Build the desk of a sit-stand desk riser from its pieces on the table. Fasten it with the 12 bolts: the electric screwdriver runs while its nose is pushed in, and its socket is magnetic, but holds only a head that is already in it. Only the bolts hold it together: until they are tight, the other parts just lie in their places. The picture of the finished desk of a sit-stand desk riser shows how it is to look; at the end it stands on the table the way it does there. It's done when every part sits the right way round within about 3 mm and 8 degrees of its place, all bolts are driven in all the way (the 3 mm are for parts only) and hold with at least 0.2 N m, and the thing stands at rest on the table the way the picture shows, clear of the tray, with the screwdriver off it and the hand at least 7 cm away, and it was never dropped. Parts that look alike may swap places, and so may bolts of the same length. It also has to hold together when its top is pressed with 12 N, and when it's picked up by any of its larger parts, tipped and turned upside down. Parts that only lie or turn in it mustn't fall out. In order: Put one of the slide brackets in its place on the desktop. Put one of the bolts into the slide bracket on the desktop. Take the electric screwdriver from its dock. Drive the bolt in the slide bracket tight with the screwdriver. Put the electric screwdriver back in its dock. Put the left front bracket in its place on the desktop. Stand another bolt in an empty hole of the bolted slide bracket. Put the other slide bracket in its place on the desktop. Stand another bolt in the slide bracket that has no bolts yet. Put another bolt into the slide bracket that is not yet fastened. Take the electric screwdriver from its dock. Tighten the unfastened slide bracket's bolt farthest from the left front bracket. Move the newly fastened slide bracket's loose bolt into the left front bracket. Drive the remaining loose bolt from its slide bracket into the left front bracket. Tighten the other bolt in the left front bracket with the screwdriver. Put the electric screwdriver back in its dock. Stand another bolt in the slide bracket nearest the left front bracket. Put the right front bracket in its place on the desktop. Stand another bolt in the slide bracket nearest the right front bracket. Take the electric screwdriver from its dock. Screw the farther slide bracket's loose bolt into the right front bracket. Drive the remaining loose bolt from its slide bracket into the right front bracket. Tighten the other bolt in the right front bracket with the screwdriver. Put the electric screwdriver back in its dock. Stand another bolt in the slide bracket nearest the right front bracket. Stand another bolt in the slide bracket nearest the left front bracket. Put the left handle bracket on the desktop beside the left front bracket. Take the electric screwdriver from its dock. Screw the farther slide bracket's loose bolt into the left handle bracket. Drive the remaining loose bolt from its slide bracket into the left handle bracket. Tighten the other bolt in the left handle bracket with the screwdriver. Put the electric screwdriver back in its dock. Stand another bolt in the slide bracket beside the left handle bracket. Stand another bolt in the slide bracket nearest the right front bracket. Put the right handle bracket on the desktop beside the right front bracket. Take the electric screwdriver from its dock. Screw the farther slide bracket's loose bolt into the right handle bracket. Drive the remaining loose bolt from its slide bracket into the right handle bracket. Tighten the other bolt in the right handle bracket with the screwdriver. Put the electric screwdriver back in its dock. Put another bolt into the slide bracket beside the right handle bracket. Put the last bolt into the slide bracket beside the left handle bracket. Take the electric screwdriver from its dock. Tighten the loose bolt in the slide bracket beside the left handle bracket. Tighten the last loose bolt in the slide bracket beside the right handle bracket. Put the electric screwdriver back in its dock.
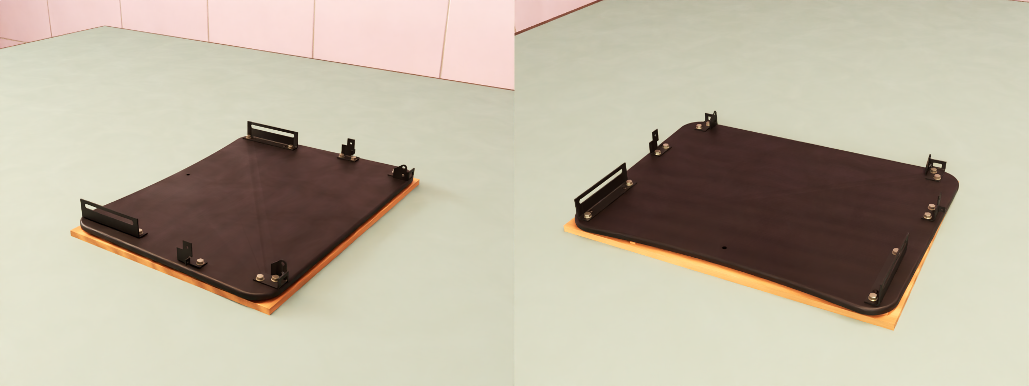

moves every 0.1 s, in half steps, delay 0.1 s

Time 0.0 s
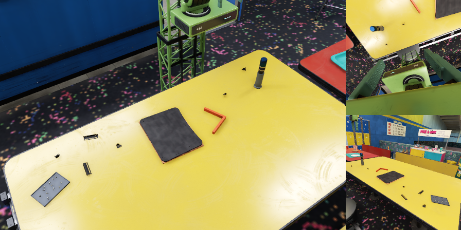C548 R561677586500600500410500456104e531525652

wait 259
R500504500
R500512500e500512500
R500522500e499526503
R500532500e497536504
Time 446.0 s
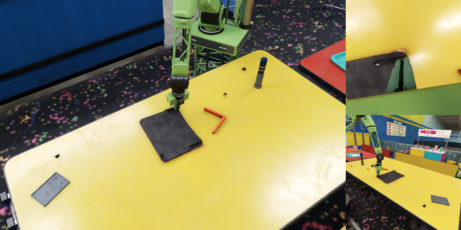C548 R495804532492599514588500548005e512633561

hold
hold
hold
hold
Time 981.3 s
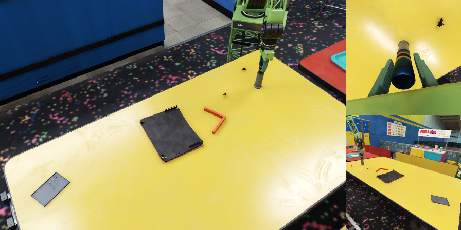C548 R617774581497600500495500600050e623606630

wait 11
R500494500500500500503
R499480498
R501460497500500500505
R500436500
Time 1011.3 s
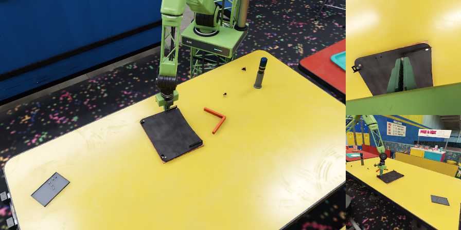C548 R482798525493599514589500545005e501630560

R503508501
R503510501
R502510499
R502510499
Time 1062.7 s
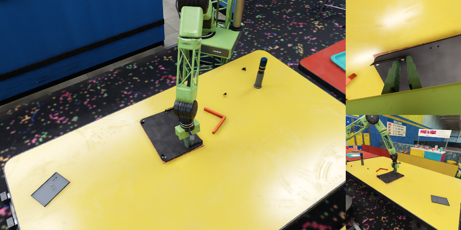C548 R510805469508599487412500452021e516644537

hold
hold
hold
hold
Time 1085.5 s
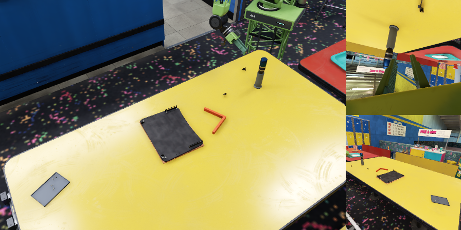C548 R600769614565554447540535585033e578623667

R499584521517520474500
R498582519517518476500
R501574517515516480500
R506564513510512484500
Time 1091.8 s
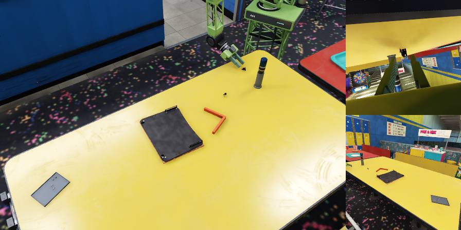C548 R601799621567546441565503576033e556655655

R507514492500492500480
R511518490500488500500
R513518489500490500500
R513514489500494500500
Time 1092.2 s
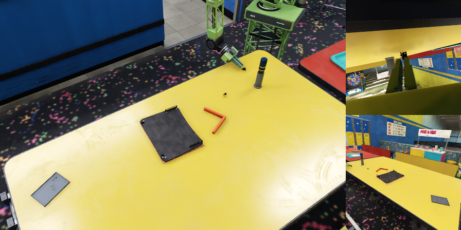C548 R602802619571546446559504580007e556658652

R509508491
R505504496
hold
hold
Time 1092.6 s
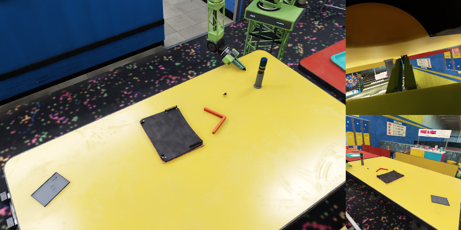C548 R604804617571546447558503581007e558660650

R500500500500500500493
hold
hold
hold
hold
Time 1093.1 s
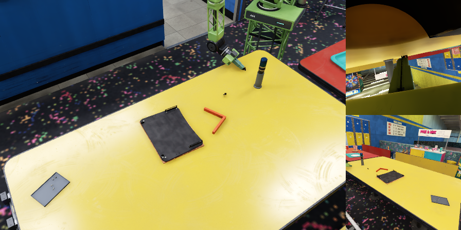C548 R604804617571546447558503581000e558660650

hold
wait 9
R498492501
R498480501
R500462500
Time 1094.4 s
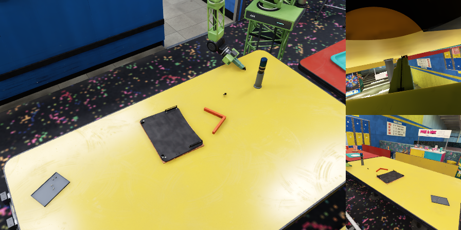C548 R604803617571546447558503581000e558659650

R502450499
R501446502
R501450502
R500458500
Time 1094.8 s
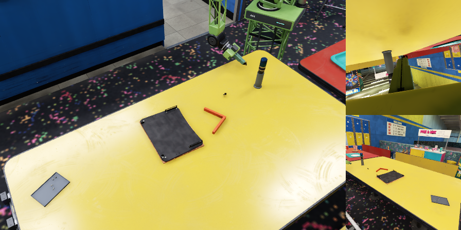C548 R604792618571546447558504581000e562650654

R500468500
R500482500
hold
hold
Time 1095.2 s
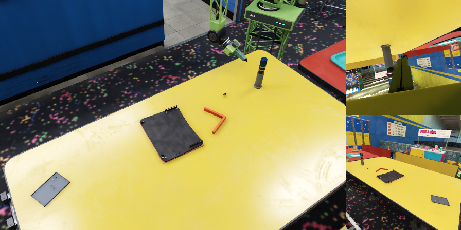C548 R604787618571546447558503581000e565643657

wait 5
B502499500
B510495501
B522490502
B534484502
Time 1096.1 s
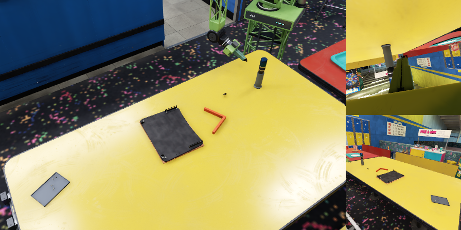C548 R603786617571546447558504581000e564643656

B544479502
B551476503
B555474504
B556473504
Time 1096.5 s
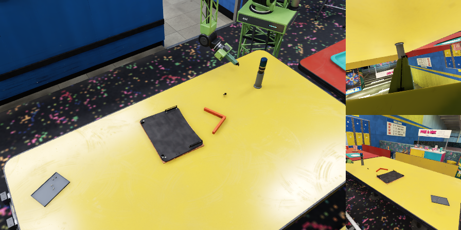C548 R587787606572546448557504582000e548643645

B555474504
B552476503
B545478503
B536482502
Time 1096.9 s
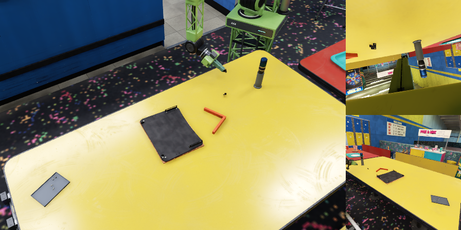C548 R567787591573546449556503583000e527643630

B525488502
B513493501
hold
hold
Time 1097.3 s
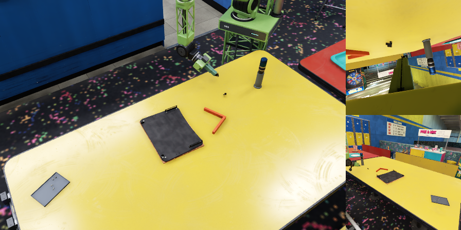C548 R556787584573546449556503583000e516643622

hold
hold
hold
hold
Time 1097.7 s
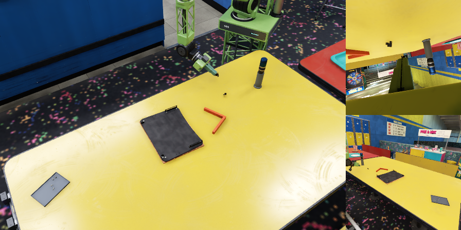C548 R556787584573546449556503583000e516643622

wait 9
R499500498
R497496490499494503500
R492492479499488507500
R485488463499480512500
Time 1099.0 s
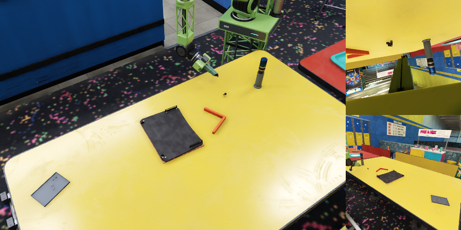C548 R556786582574547451553505584000e517643622

R478486450499474516500
R477486442501470520500
R476486441501470521500
R472488438502472523500
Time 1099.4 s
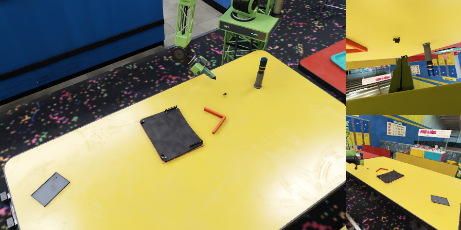C548 R551783572576556466534510593000e524639620

R470488437503474525500
R471490439504474527500
R471492439505476529500
R470496437503478530500
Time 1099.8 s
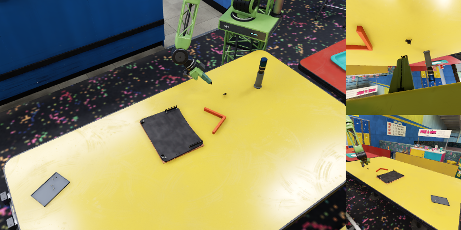C548 R545781558569570483512512599000e533636615

R472496436504478531500
R470496437505480533500
R471496434505482533500
R470496432503484534500
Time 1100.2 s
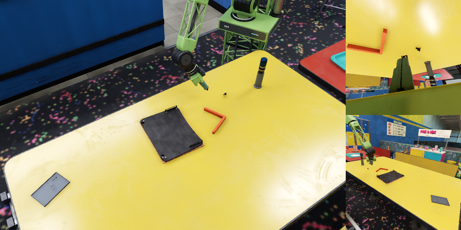C548 R538779545553585496494509599000e541636610

R468498433501484535500
R466496434501486535500
R463498431502488537500
R463502431500488538500
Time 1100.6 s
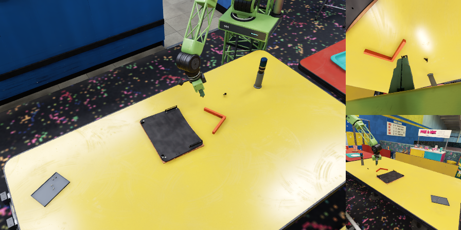C548 R531779530530595502481504598000e549638603

R464504429500488538500
R465504426498488537500
R466506423496490537500
R464506424494492538500
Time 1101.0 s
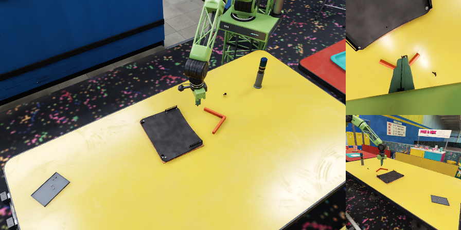C548 R523779514503600503472498596000e556644596

R465512422494490538500
R461514419493490537500
R458514418490492536500
R459514413489492536500
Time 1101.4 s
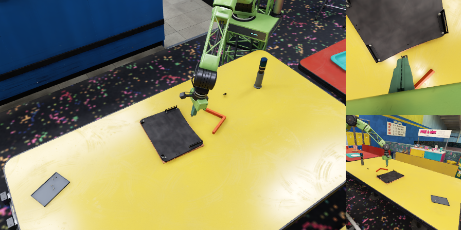C548 R514781497476597498467494594000e561652587

R460514413487490537500
R461516410486488536500
R459518409483488535500
R458520412482490533500
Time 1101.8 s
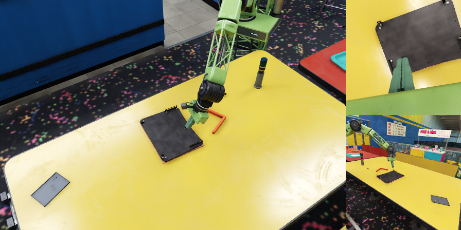C548 R506784477453587487462493592000e565664579

R462520416482488531500
R468522424484488527500
R472524438486490522500
R480526459491494513500
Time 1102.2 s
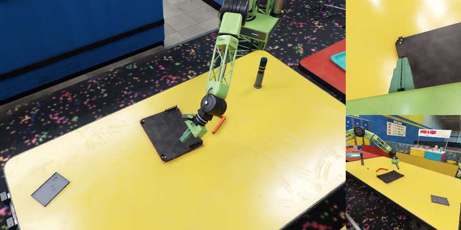C548 R498788460438574474456495590000e566679571

R489524481495496507500
R496516495
R498506501
hold
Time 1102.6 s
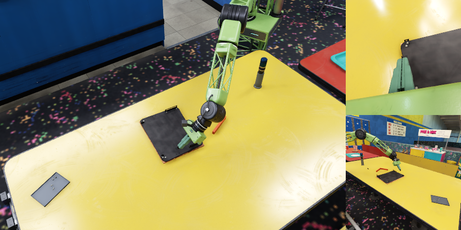C548 R496791456435569469454496589000e565686569

hold
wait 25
R500502500
R500506500
R499508498
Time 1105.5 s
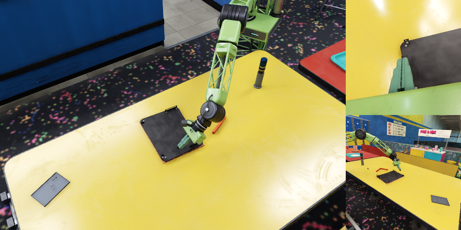C548 R496792456435569469454496589000e565686569

R500510500
R500510500
R500510500
R500510500
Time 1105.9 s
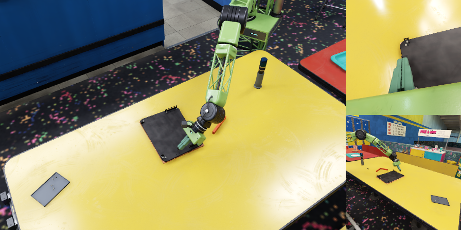C548 R496794456435569469454496589000e565688568

R500512500
R500512500
R502512499
R503510501
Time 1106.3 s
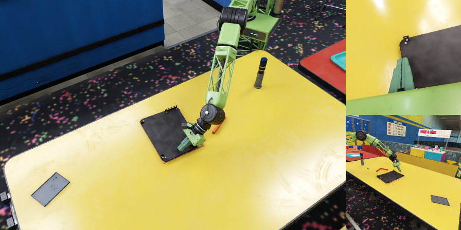C548 R496796456435569469454496589000e565689568

R500510500
R498510501
R500512500
R500512500
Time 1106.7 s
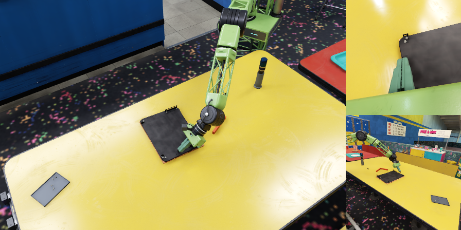C548 R496799456435569469454496589000e565691567

R500510500
R500510500
R500512500
R500512500
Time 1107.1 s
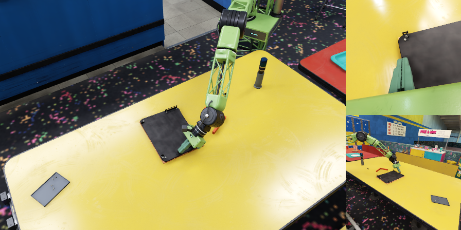C548 R496801456435569469454496589000e565692567

R500508500
hold
R500504500
R500504500
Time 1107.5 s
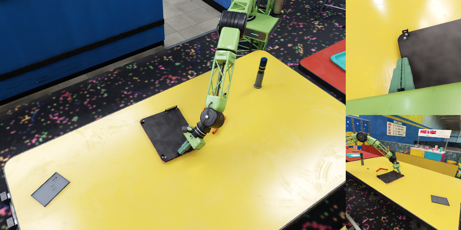C548 R496802456435569469454496589000e565694566

R500504500
R500504500
R500504500
R500506500
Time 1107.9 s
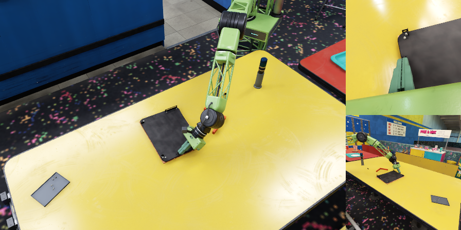C548 R496803456435569469454496589000e565694566

R500500500
hold
hold
hold
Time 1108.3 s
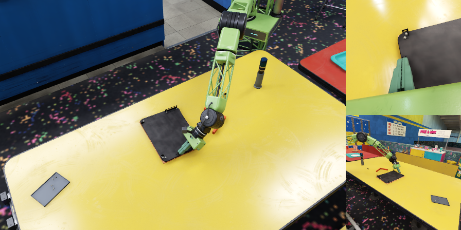C548 R496803456435569469454496589000e565694566

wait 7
R500502500
R501502502500500500514
R501502502500500500503
hold
hold
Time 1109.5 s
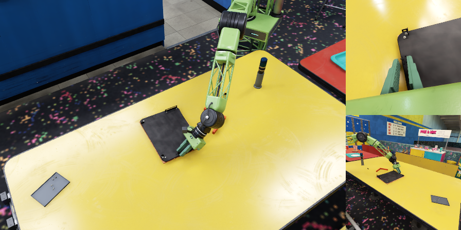C548 R496803456435569469454496589013e565694566

hold
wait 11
R500498500
R503486501
R505474502
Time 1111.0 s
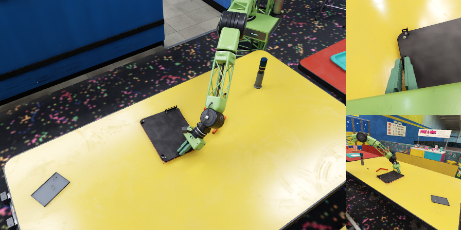C548 R496803456435569469454496589008e565694566

R503468501
R500474500
R499484498
hold
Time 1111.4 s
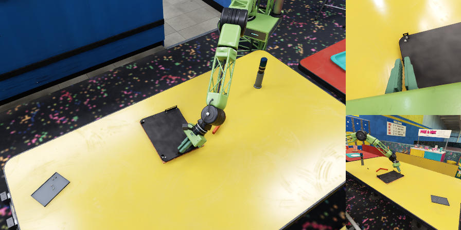C548 R497798456435569469454496589008e565690567

R500500500
hold
hold
hold
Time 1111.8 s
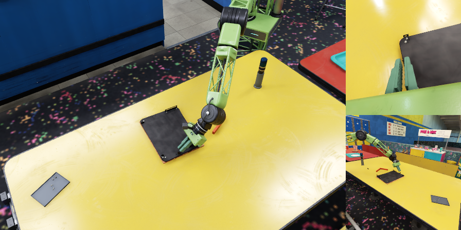C548 R497796456435569469454496589008e565689568

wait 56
R500496500
R502486499
R502472499
R499458498
